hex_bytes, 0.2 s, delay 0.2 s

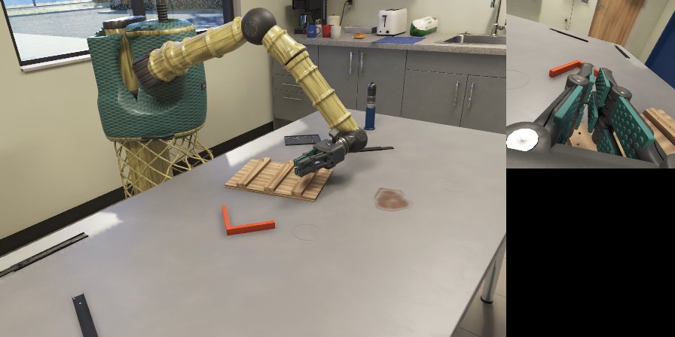R 113 513 1099, -81 11 -58, -58 0 81, 6. Base. Camera 1374, -3 42 91, 100 6 0

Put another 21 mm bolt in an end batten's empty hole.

791819806800800800FFF800800800
